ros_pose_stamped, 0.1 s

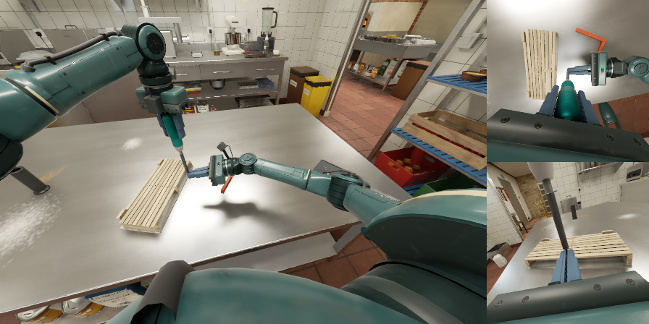R 550 2 100, 26 95 -16, 96 -27 0, 2. L 553 12 273, 0 -1 -100, -58 -81 0, 35. Base. Head -21 42. Camera 108 -30 521, 69 -26 -67, -35 -93 0
right_pose: {position: {x: 0.5496, y: 0.0017, z: 0.0997}, orientation: {x: -0.606, y: -0.462, z: -0.516, w: 0.392}}
right_gripper: {position: 0.0017}
left_pose: {position: {x: 0.5534, y: 0.0119, z: 0.2731}, orientation: {x: 0.952, y: -0.305, z: 0.003, w: 0.002}}
left_gripper: {position: 0.0346}
base: {forward: 0.0000, left: 0.0000, turn_left: 0.000}
head: {pan: -0.363, tilt: 0.733}

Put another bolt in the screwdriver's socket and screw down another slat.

right_pose: {position: {x: 0.5512, y: 0.0016, z: 0.0995}, orientation: {x: -0.605, y: -0.461, z: -0.517, w: 0.392}}
right_gripper: {position: 0.0000}
left_pose: {position: {x: 0.5532, y: 0.0118, z: 0.2737}, orientation: {x: 0.909, y: -0.416, z: 0.003, w: -0.002}}
left_gripper: {position: 0.0000}
base: {forward: 0.0000, left: 0.0001, turn_left: 0.000}
